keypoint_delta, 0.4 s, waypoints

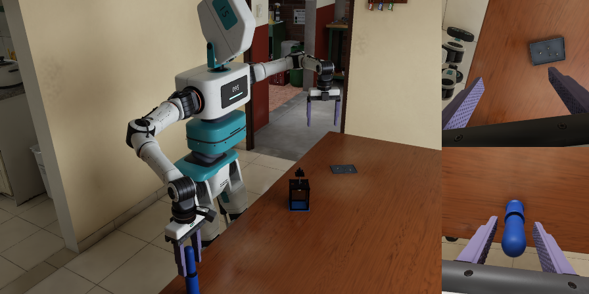R -135 811 963, 0 100 1, -56 0 -83, 60. L 431 700 1767, 0 100 0, 100 0 -7, 109. Base. Camera 1700, -2 41 91, 100 5 0

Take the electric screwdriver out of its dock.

R500505500478500467523500534 L500500500500500500500500500 B500500500
